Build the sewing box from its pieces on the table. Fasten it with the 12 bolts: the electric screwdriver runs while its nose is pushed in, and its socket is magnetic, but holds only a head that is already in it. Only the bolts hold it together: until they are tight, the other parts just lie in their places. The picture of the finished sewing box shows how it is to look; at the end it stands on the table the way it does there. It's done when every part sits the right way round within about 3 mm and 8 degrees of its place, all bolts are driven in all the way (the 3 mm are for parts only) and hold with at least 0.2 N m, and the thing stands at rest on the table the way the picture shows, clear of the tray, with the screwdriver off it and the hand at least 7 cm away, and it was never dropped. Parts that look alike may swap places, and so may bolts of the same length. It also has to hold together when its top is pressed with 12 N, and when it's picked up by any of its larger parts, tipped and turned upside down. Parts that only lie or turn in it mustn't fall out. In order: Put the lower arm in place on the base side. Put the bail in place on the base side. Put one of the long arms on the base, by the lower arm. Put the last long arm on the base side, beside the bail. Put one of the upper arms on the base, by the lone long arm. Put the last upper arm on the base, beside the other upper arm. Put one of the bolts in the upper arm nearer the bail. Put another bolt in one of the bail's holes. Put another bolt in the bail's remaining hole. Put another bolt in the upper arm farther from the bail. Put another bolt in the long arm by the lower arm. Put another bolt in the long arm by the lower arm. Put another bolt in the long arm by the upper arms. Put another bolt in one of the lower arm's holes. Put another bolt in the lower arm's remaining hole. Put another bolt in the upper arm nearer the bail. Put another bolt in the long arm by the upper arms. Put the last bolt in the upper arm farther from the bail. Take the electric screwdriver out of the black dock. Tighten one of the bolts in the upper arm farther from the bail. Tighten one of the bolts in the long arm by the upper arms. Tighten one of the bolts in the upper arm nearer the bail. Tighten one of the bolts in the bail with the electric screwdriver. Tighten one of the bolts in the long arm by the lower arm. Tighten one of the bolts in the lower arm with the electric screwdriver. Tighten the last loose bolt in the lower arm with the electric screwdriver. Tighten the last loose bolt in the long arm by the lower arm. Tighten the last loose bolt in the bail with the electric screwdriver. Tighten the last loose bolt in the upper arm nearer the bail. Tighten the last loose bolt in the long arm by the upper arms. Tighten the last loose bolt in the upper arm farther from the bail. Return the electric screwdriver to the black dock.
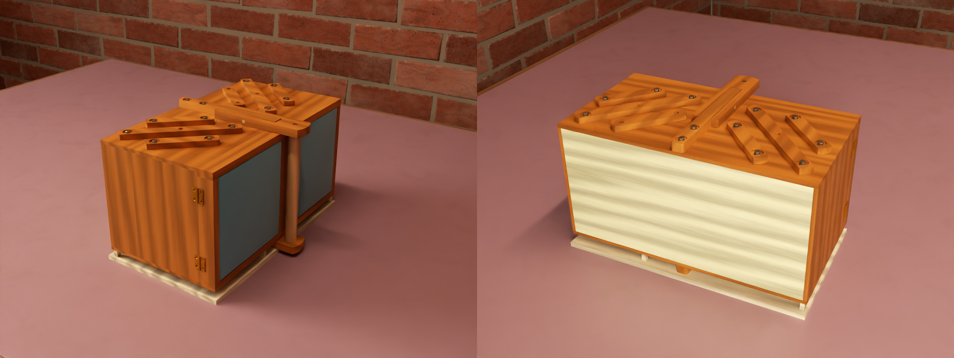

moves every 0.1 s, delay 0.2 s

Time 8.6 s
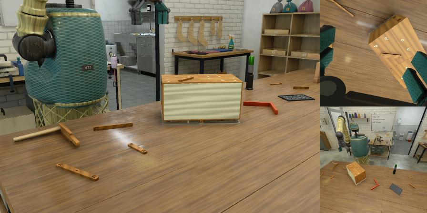C517 R494501522500600500579500562112e392401570

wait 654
R500494498e495499493
R500488495500500500491e490499483
R497499486e492502477
R495520477500499500484
R496535470
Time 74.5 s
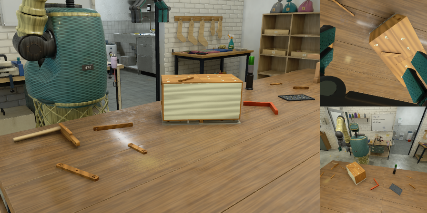C517 R494498521500600500579500562111e390401566

R496540466500499500492
R495540466
R494540466500499500494
R495540467
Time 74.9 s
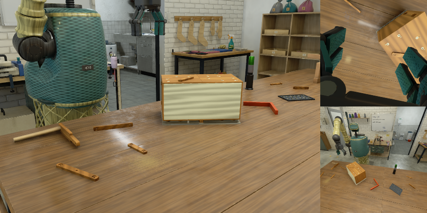C517 R492511509500600501578500563085e392404555

R495542467499499500493
R494542468
R494541468499499500493
R495539469
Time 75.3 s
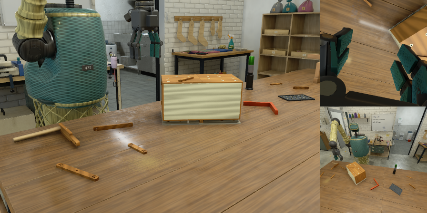C517 R490528495500600501577500564069e398410543

R496539468499499499493
R498540467
R498542465500499500493e512526466
R496543466
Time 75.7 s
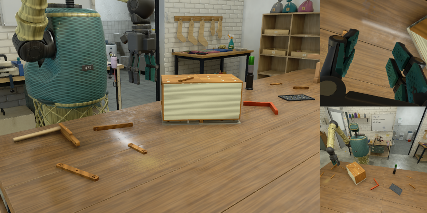C517 R488546481500600501576500565052e403419531

R493543466499499500494
R492541468
R495537470499499499495
R496535474
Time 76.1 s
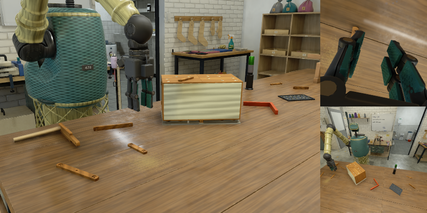C517 R486564466499600501575500566037e408430517

R497532478
R498526486
R499520493
R500514498
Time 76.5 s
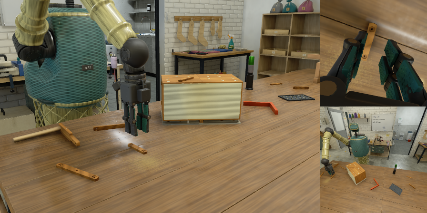C517 R484580455500600501575499567031e411441506

R500509500
R500504500
hold
hold
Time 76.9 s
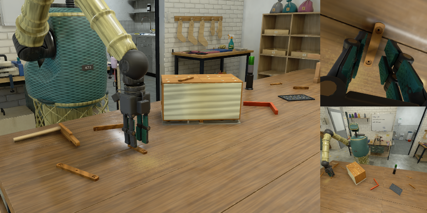C517 R484587453500600501575500567031e413446504

hold
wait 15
R500500500500500500494
R500505499
R500510498
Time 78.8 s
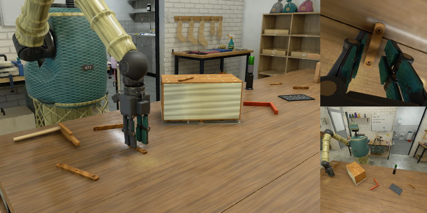C517 R484587452500600500575500567031e413446504

R501511499
R501507499
R501502500
hold
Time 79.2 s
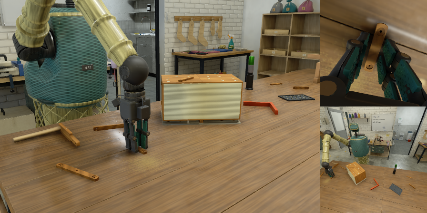C517 R484591452500600501575500567025e414448502

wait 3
R500500500500499500474
hold
R500500500500500500500
hold
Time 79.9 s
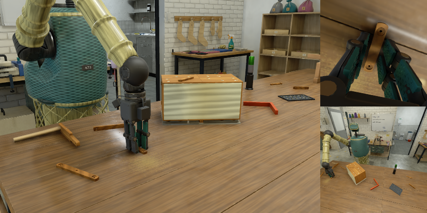C517 R484591452500600500574500567025e415448502

hold
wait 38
R500497501
R501486501
R503475502500497500500e491489503
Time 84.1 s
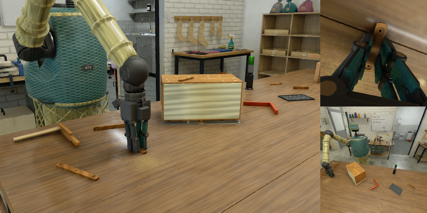C517 R484591452500600500574500567015e415449502

R507473507501491501500
R510478513502485503500
R515479519503479504500
R519478524503476505500
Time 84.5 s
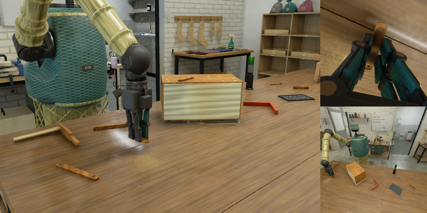C517 R486582454499600501568500573015e412445503

R519477525503474505500
R519477525503473505500
R518478525502473505500
R518478525501474506500
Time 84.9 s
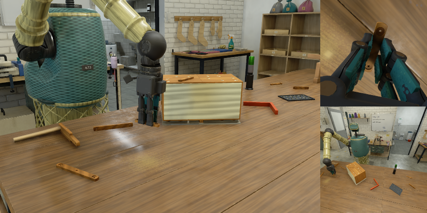C517 R493572464491600503537500593015e413443506

R518477524501474506500
R519477524501474506500
R519478525500473505500
R519479526499473505500e510495515
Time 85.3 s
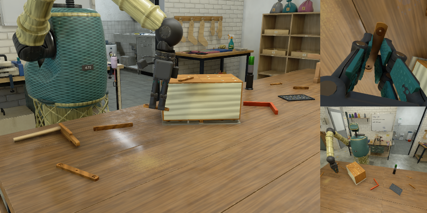C517 R501562474482598500498500600015e417441511

R519479528498474506500
R518479528498474506500
R518479528497474505500
R517478528497474504500
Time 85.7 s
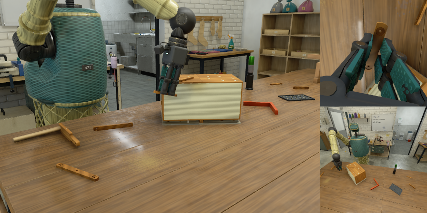C517 R509553486476597490459500591015e421439518

R515477527497473504500
R515476526496473504500e500489518
R516477525496474504500
R517478524496474503500
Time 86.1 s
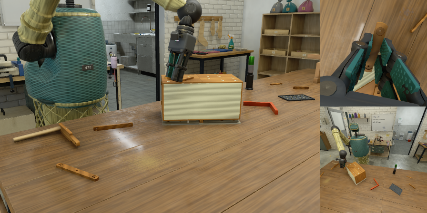C517 R516543497477594476427500568015e424434528

R516479524496474502500
R514480523495475502500
R512481520495478501500
R511484517497483501500
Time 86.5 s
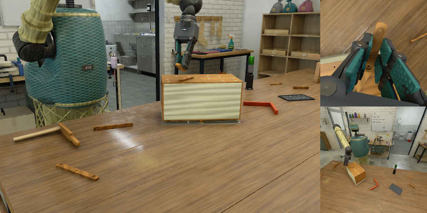C517 R523534508485591462406500535015e424430535

R508489511498488500500
R505493506499493500500
R502496503499496500500
R501497501
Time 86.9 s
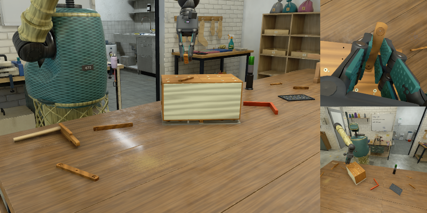C517 R527528514494589455401500513015e422426540

R500499501500499500500
hold
hold
hold
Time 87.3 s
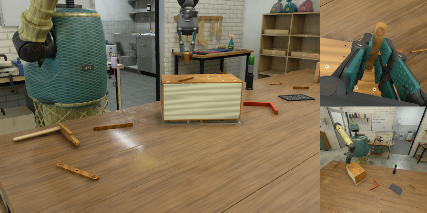C517 R528527514495589455400500510015e422425541

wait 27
R500500500500502500500
R500501501501508500500e505503500
R500502502502515500500
R500503503502521499500
R499503504503525499500
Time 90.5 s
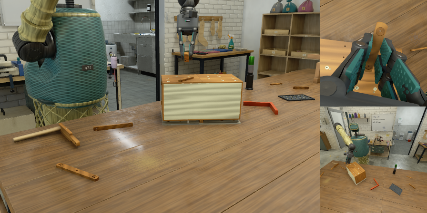C517 R528527514493589455401500515015e422425541

R498503504503527499500
R498504502503528499500e512511499
R498504503503528498500
R498503503503528498500
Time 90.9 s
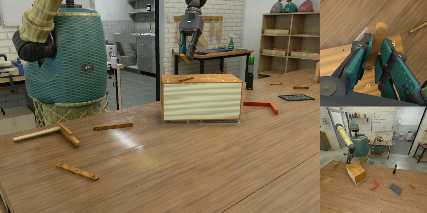C517 R527529516480591464412500548015e428429543

R497503503502527498500
R497503504502527497500
R497503503502528497500
R497503503502528497500
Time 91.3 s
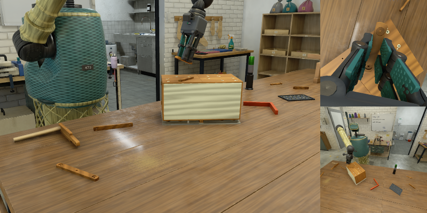C517 R526530517471593478439500580015e432432543

R496503504501527497500
R496503504501527496500e495499493
R496502504500528496500e490500483
R495503503500528496500
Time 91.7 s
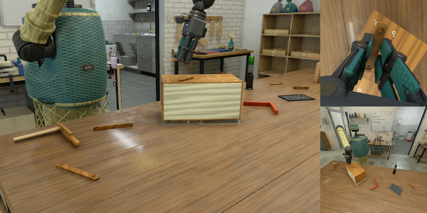C517 R525532518469595493477500597015e433433543

R495503503500527497500e491495494
R496502505500527497500
R496503504499527496500
R496504504499528496500
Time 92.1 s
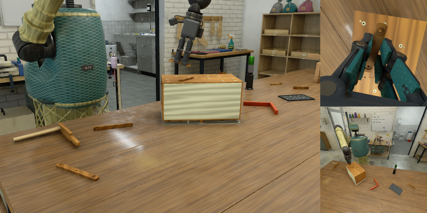C517 R523533520474596505518500598015e429432539

R496503505499528497500
R496502504498527497500
R495503504498527497500
R494503504497527498500e489490504
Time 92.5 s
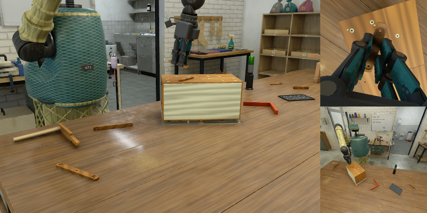C517 R521534522482598513556500583015e426428542

R495503504497527498500e489491502
R496503504497528498500e491490507
R496502505497528498500e491491506
R496502505497527499500e492492507
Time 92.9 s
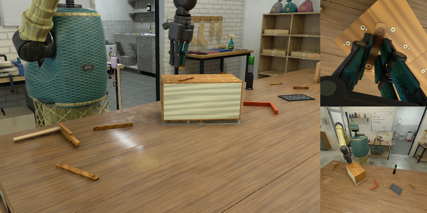C517 R519536524491599514584500554015e422423545

R496503504497527499500e492493507
R496503505496528499500e494493510
R496502506496528500500e495493509
R496502507497527500500e495494506
